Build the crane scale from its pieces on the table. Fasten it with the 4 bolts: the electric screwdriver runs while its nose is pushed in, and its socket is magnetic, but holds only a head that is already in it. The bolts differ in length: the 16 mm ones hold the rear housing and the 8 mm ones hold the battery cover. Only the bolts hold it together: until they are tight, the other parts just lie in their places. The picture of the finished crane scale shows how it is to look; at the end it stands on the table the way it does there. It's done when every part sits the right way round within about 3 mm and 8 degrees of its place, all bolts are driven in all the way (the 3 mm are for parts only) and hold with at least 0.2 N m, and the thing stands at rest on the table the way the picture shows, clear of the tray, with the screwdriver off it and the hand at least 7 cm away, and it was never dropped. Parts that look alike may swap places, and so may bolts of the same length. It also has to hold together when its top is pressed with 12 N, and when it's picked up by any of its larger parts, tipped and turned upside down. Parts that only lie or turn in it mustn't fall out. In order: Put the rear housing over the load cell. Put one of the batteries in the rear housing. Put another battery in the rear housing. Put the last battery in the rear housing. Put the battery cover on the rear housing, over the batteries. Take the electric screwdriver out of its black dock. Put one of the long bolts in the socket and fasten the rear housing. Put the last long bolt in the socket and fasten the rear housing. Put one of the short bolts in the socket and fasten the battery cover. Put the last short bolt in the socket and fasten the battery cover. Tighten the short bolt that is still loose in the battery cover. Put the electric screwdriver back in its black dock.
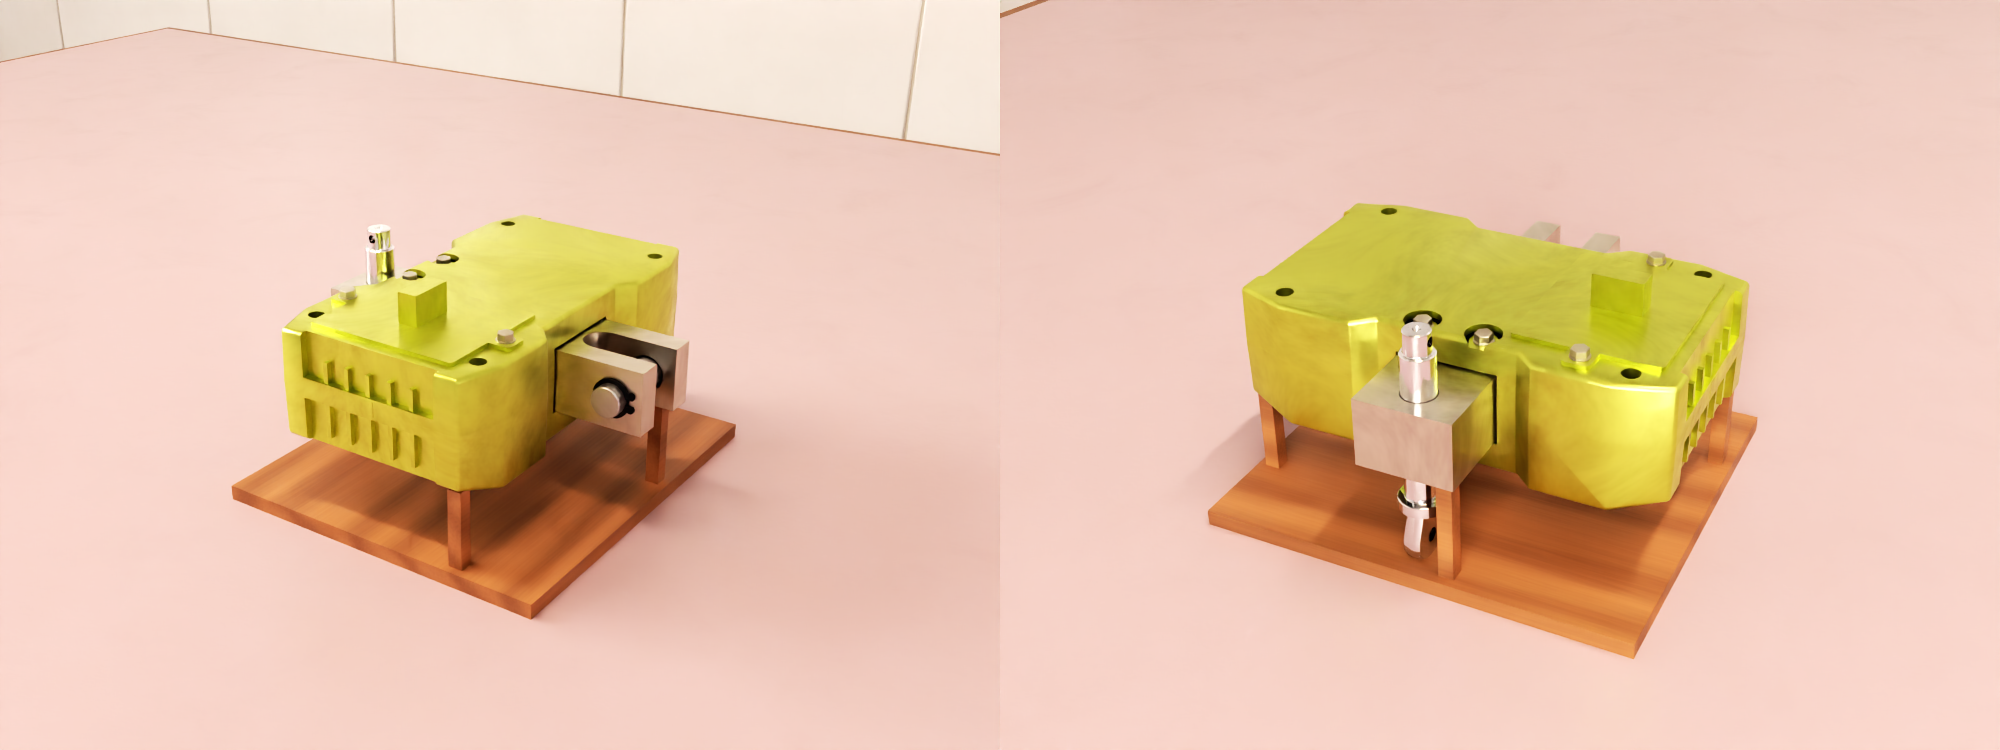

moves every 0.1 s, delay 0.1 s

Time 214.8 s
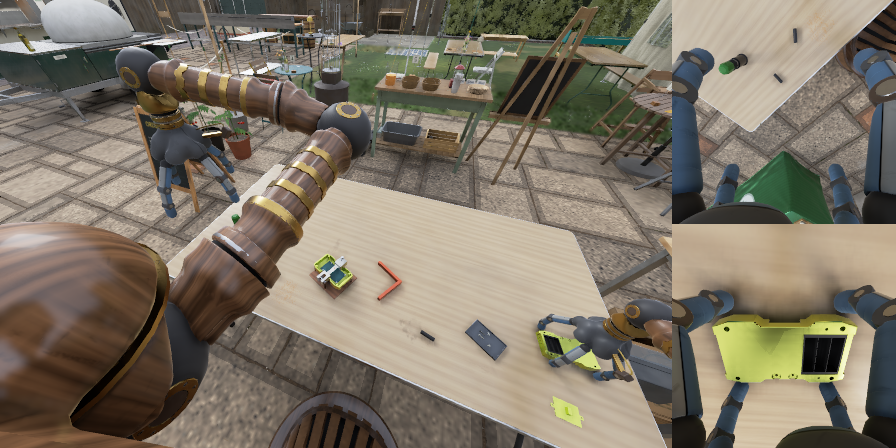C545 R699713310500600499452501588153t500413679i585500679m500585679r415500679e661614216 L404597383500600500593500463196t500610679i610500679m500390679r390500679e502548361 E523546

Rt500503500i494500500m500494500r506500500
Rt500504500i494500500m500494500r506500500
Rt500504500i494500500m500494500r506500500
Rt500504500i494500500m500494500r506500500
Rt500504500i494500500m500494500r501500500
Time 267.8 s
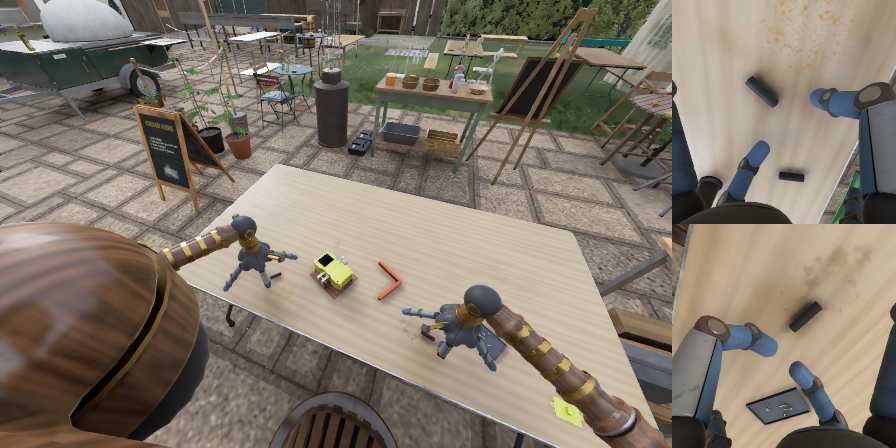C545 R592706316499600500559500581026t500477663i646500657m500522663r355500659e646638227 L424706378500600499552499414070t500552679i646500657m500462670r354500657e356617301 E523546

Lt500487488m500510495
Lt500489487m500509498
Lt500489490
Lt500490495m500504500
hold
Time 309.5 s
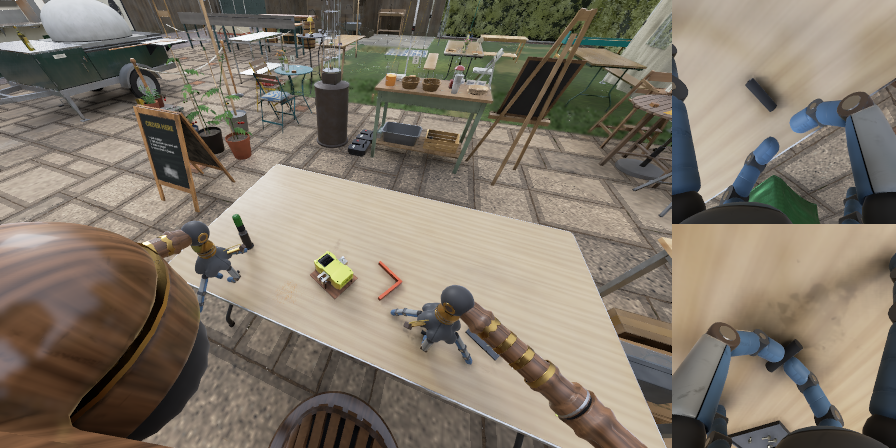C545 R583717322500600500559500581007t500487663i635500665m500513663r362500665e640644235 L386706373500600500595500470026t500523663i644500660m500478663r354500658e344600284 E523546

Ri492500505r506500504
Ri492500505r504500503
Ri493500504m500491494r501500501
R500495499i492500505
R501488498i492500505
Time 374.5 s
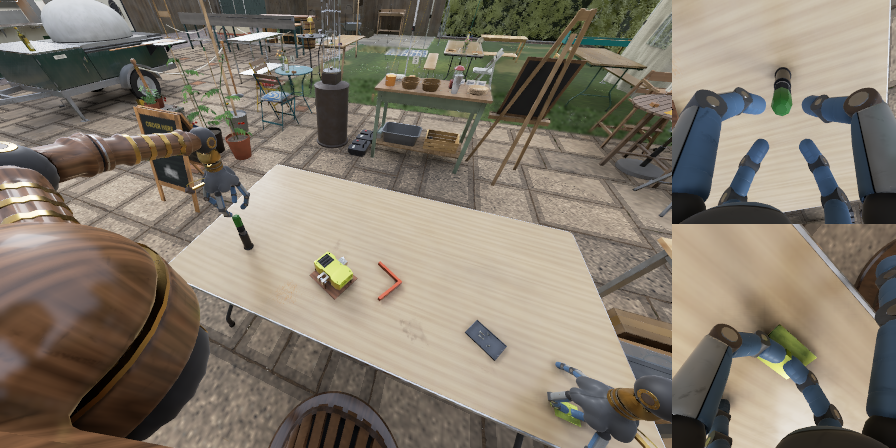C545 R672718270500600500409500542004t500489663i629500670m500512663r371500670e664590182 L391654426500600500400500490065t500542679i543500679m500458679r457500679e360554331 E523546

R500482499m500496498r501500500
R500481500i500500499r497500498
R500487500t500502499i502500498m500497498r495500497
Ri504500497r495500497
R500499499i504500498r496500498
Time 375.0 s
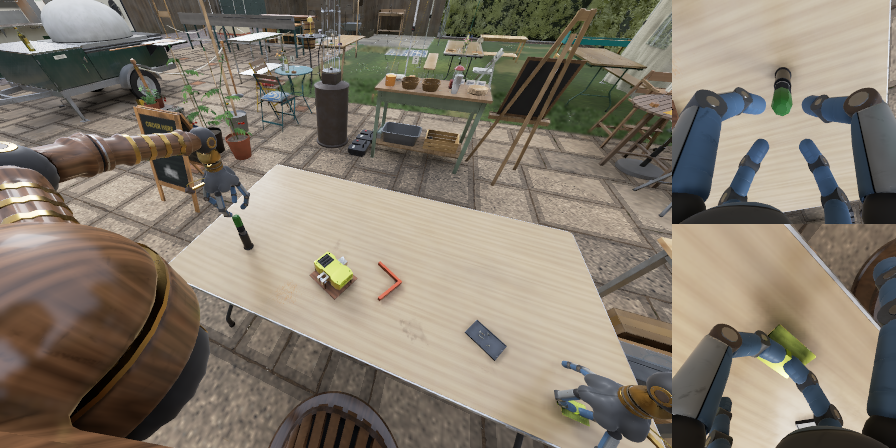C545 R672711270500600499409501542004t500489663i627500671m500512663r373500671e664585181 L391654426500600500400500490065t500542679i543500679m500458679r457500679e360554331 E523546

R500499499i504500498r497500498
Rr497500498
Ri502500499
Rr498500499
Ri501500499
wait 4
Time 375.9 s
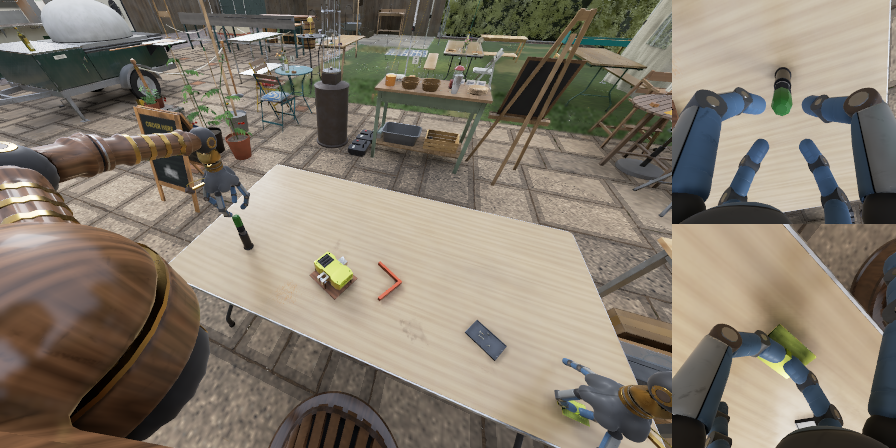C545 R672710270500600499409500542004t500488663i633500667m500512663r366500667e664585180 L391654426500600500400500490065t500542679i543500679m500458679r457500679e360554331 E523546

hold
hold
hold
hold
hold
Rr499500499
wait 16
R496492502
R490482506
R484471510
R478463515e506479508
R474461518
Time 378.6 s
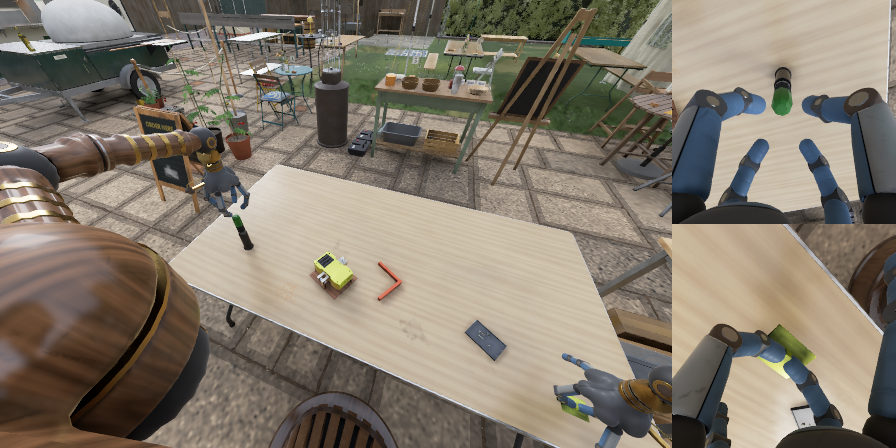C545 R668703272500600500410500543004t500488663i633500667m500512663r366500667e665581181 L391654426500600500400500490065t500542679i543500679m500458679r457500679e360554331 E523546

R472464518500498500500
R470473519500497501500
R467481522500495501500
R463489524500493501500e509499531
R459494526500492500500
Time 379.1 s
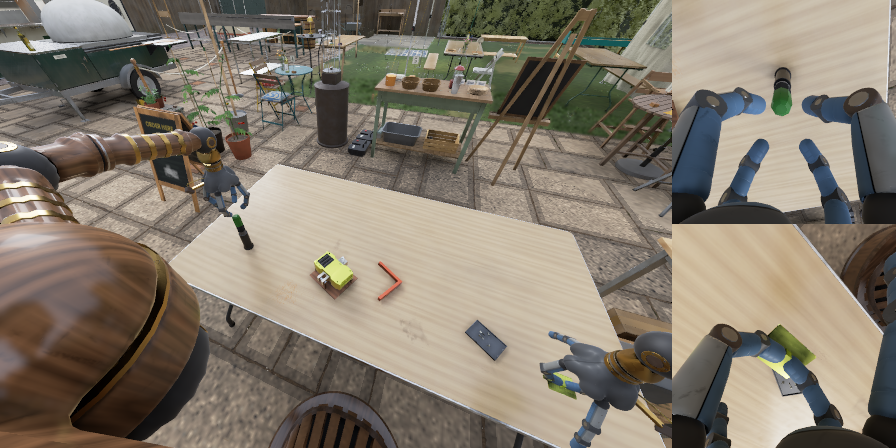C545 R652686283501600500408501538004t500488663i633500667m500512663r366500666e668573188 L391654426500600500400500490065t500542679i543500679m500458679r457500679e360554331 E523546

R457498526500491500500
R456499527500491501500
R457501527500491501500
R458500528500491501500
R458499529500491501500e499509551
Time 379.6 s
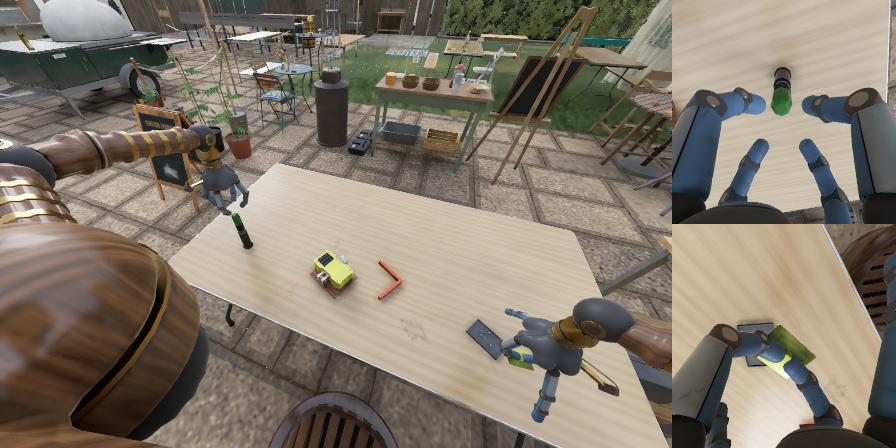C545 R629683298501600499403501523004t500488663i633500667m500512663r366500666e672575209 L391652426500600500400500490065t500542679i543500679m500458679r457500679e360552331 E523546

R457499529501491501500
R456500528501490500500
R457501527501491500500
R458499527501491500500
R458498527500491501500e487507553
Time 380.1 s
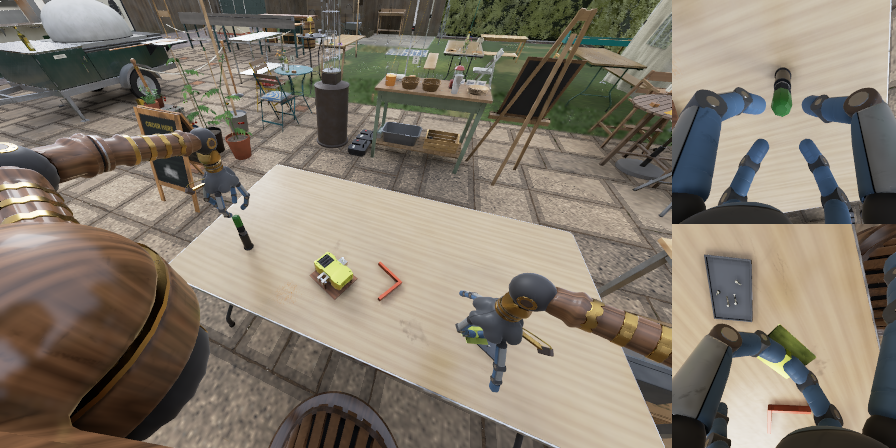C545 R605685314500600500400500506004t500488663i633500667m500512663r366500666e670584237 L391654426500600500400500490065t500542679i543500679m500458679r457500679e360554331 E523546

R458498527500491501500
R458498528501491500500
R457498528501491500500
R457498527501490500500
R458499526501490501500e473504547
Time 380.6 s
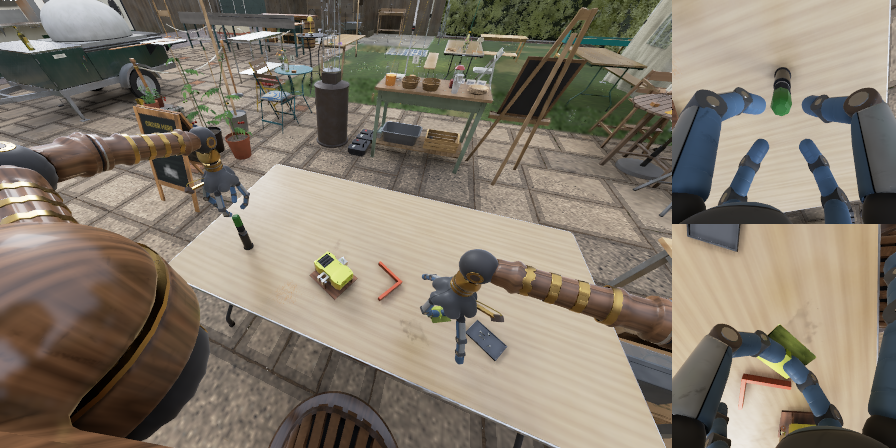C545 R582684329500600500401500488004t500488663i633500667m500512663r366500666e660587265 L391654426500600500400500490065t500542679i543500679m500458679r457500679e360553330 E523546

R458499527501491501500
R458499527501491500500
R457499526501491500500
R457499527501491501500e464503540
R457499527501491501500
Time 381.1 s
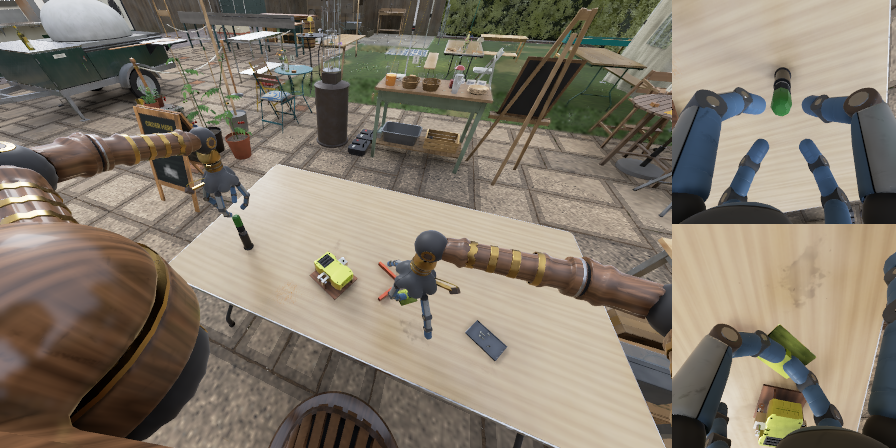C545 R558684344500600500404500471004t500488663i633500667m500512663r366500666e644590289 L391654426500600500400500490065t500542679i543500679m500458679r457500679e360553330 E523546

R457499528501491500500
R456500528501491500500e458503535
R456499529501491501500
R458499529502491501500
R459499528502491501500e456500527 L501498498
